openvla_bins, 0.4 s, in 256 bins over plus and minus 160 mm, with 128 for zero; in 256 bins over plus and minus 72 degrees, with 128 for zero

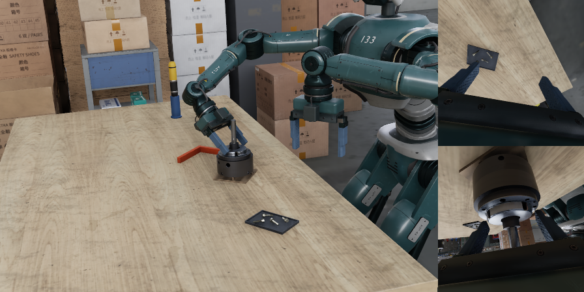R 46 -2 1726, 60 78 -19, 61 -29 73, 84. L 238 3 1362, 6 94 33, 81 15 -57, 110. Base. Camera 660, -6 -94 -32

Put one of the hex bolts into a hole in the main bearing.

127 127 129 128 128 128 205 127 130 129 128 126 127 255 128 128 128
